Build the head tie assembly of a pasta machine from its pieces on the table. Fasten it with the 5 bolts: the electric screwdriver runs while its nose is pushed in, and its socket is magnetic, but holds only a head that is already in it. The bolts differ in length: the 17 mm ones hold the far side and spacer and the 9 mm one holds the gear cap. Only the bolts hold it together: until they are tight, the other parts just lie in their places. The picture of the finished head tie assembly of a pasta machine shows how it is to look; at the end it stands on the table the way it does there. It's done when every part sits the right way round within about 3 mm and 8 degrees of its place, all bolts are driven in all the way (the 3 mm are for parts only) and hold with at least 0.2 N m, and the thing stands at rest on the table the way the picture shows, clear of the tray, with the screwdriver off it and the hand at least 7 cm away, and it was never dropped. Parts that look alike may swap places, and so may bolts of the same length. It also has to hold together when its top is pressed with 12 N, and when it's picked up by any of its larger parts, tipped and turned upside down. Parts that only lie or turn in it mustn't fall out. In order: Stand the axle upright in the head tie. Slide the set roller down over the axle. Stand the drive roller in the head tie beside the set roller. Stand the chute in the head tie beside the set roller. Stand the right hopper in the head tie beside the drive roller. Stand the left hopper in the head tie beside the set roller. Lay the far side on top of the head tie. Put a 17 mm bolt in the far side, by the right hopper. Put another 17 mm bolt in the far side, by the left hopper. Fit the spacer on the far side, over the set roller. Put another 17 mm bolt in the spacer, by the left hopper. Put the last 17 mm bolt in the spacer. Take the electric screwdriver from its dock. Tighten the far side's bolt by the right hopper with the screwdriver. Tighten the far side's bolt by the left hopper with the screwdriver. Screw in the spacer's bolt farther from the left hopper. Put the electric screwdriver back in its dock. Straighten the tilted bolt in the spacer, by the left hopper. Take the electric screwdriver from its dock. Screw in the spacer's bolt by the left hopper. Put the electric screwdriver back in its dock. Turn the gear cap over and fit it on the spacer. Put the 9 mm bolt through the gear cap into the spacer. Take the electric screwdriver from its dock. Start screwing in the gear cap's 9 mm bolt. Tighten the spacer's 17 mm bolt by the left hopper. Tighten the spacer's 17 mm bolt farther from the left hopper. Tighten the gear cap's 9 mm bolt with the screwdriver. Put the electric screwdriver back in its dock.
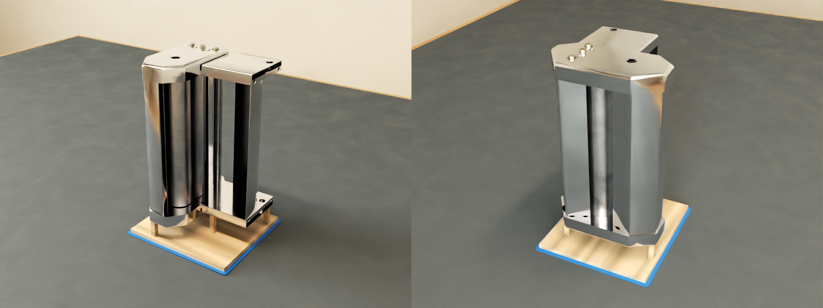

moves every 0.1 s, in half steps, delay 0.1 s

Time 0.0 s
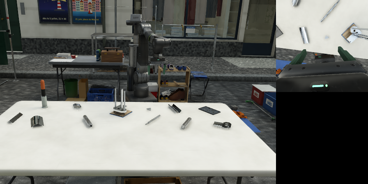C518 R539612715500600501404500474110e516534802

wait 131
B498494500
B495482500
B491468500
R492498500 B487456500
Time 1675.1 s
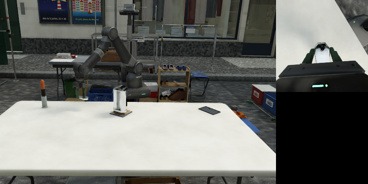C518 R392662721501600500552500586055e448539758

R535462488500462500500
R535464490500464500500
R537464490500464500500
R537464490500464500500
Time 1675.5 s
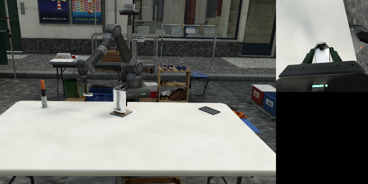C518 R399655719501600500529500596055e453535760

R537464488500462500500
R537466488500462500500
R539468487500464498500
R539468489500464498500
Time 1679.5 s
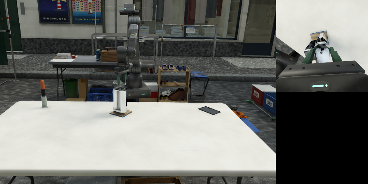C518 R475626691500600501441501419055e495521768

R502526502500490500500
R500520502
R500508502
hold
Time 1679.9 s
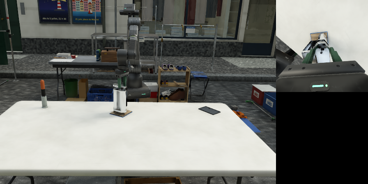C518 R475631691500600502447501415055e495522766

hold
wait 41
R502500504498498500500
R502502504498496502500
R502504504
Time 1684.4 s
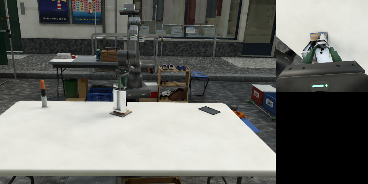C518 R475631691500600501448501415055e495522766

R502506502
R502506502
R502506502
R500506502
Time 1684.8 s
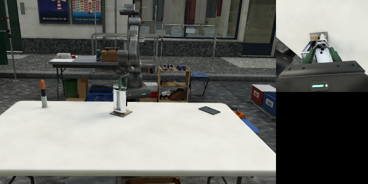C518 R476633691499600501449500414055e495522765

R500506502
R500504504
R500504504
R500502502
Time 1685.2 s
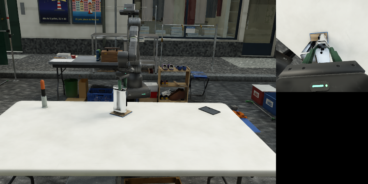C518 R476634691499600501449500414055e495522764

R500502500
R502502502
R502502502
R500502502
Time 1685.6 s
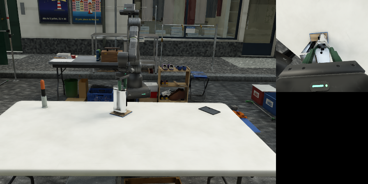C518 R476635691499600501449500414055e495523764

R500502502
R500502502
R502502502
R500502502
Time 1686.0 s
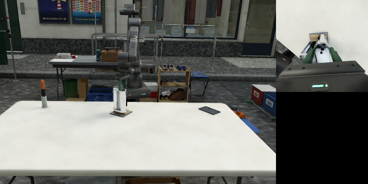C518 R476636691499600501449500414055e495523763

R500502504
R500502504
R500498502
hold
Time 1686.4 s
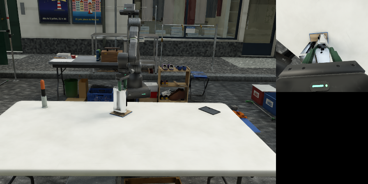C518 R476636691499600501449500414055e495523763

hold
hold
hold
hold
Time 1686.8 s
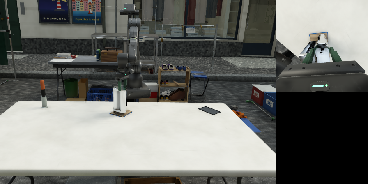C518 R476636691499600501449500414055e495523763

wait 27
R500500504500498500500
R501502508
R499504508500500500500
R496504504500506500500
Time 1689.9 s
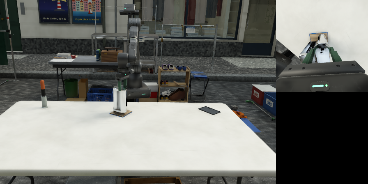C518 R476636691499600500449500414055e495523763

R496504502
R500504502500498502500
R502504502500492502500
R504504502
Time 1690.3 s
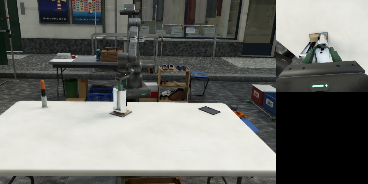C518 R476636691499600500448500414055e495523763

R504504500500498500500
R504504498500506500500
R504504500500508500500
R504504504500502500500
